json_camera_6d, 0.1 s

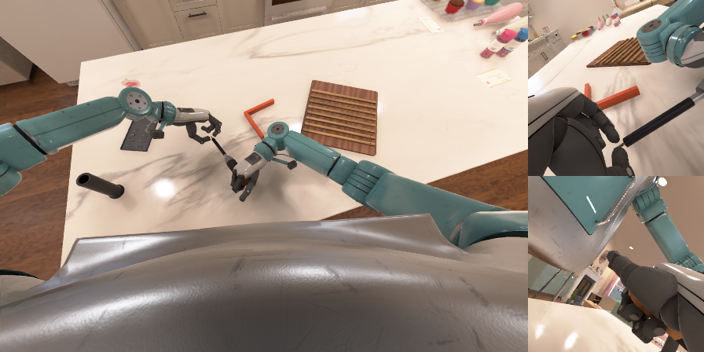R -84 56 524, -44 82 38, -55 9 -83, 0, tips 67 94 79, 22 42 70, 5 35 58. L -172 -126 591, 29 54 79, -77 63 -15, 2, tips 18 -34 106, 19 -60 108, 6 -44 74. Base. Head -4 68. Camera 550, 0 -38 -93
{"right": {"position": [-0.084, 0.056, 0.524], "rotation": [0.716, 0.569, -0.405, -0.545, 0.093, -0.833], "gripper": 0.000, "thumb": [0.067, 0.094, 0.079], "index": [0.022, 0.042, 0.070], "middle": [0.005, 0.035, 0.058]}, "left": {"position": [-0.172, -0.126, 0.591], "rotation": [0.572, 0.559, -0.600, -0.766, 0.626, -0.146], "gripper": 0.002, "thumb": [0.018, -0.034, 0.106], "index": [0.019, -0.060, 0.108], "middle": [0.006, -0.044, 0.074]}, "base": [0.000, 0.000, 0.000], "head": [-0.068, 1.186]}

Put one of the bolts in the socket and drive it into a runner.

{"right": {"position": [-0.080, 0.062, 0.520], "rotation": [0.716, 0.571, -0.401, -0.545, 0.098, -0.833], "gripper": 0.000, "thumb": [0.063, 0.096, 0.079], "index": [0.022, 0.044, 0.065], "middle": [0.005, 0.039, 0.055]}, "left": {"position": [-0.172, -0.126, 0.591], "rotation": [0.572, 0.560, -0.600, -0.766, 0.626, -0.146], "gripper": 0.002, "thumb": [0.018, -0.034, 0.106], "index": [0.019, -0.060, 0.108], "middle": [0.006, -0.044, 0.073]}, "base": [0.000, 0.000, 0.000], "head": [-0.067, 1.186]}
